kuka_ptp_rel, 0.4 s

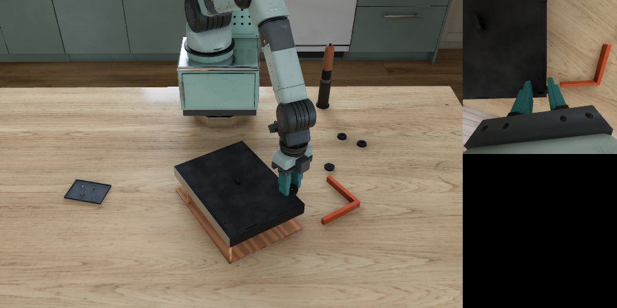R joints -26 53 -3 86 3 41 -18, 510 195 129, 0 0 -100, -64 77 0, 31. Camera 1460 63 1033, -77 -1 -64, -1 100 -1

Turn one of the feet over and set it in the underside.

PTP_REL {A1 0.23, A2 0.03, A3 0.10, A4 1.63, A5 0.00, A6 -1.66, A7 -0.23}
GRIP(28.3)
